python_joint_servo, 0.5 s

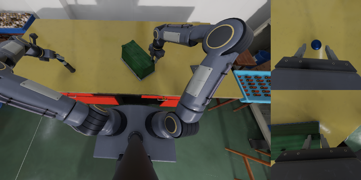R joints -8 42 9 84 -29 63 -99, 526 -116 909, 0 0 -100, -77 -64 0, 31. L joints 60 30 22 71 -6 47 -47, 486 609 941, 47 1 -88, 0 -100 -1, 68. Torso joints 480. Base. Camera 31 5 1469, 39 2 -92, 5 -100 0
right.servo_j([-0.142, 0.739, 0.154, 1.467, -0.500, 1.094, -1.734])
right.gripper.move(0.031)
left.servo_j([1.051, 0.531, 0.379, 1.236, -0.101, 0.826, -0.820])
left.gripper.move(0.068)
torso.move(0.480)
base.move(0.000, 0.000, 0.000)

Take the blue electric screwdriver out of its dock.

right.servo_j([-0.142, 0.740, 0.154, 1.468, -0.501, 1.093, -1.733])
right.gripper.move(0.000)
left.servo_j([1.007, 0.625, 0.351, 1.203, -0.132, 0.760, -0.800])
base.move(0.000, 0.000, -0.001)
